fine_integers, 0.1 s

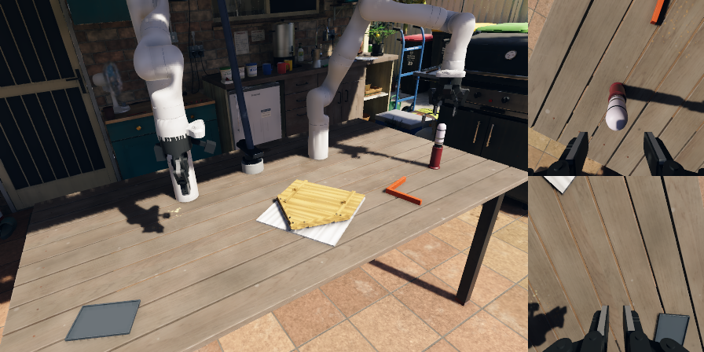R 439 -398 251, 0 0 -100, 94 -33 0, 14. L 450 650 251, 2 1 -100, -86 -50 -2, 56. Camera 1196 -535 641, -80 39 -46, 47 88 -7
43889,-39838,25064,25589,18204,-38,1419,45047,64974,25082,-27051,15558,-132,5596

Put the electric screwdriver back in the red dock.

43887,-39840,25064,25590,18205,-37,1419,45050,64981,26282,-27099,15573,-107,5597
